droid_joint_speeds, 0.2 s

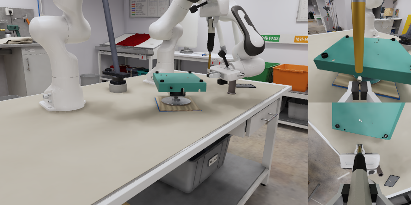R joints -3 28 63 92 -26 73 7, 499 120 368, 2 3 -100, -83 56 0, 28. L joints 7 38 -1 112 62 97 26, 504 129 137, -55 -82 -14, -83 56 0, 2. Camera 1067 -962 345, -61 74 -28, 77 64 2

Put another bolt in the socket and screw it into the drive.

[0.00, 0.00, 0.00, 0.00, 0.00, 0.00, 0.00, 1.00, 0.00, -0.03, 0.00, 0.01, 0.00, 0.01, 0.02, 0.94]
